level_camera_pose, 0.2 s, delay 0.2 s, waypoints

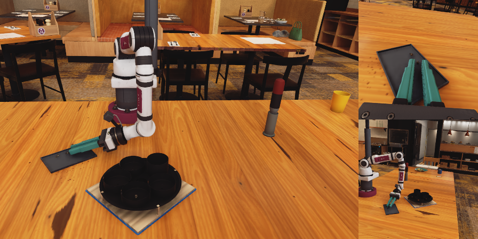R -325 499 768, -94 31 -12, -13 -2 99, 13. Camera 519, 2 44 90, 100 -4 0
R419625442406531488487498599013

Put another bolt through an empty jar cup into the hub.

R416626441406531488486498599013
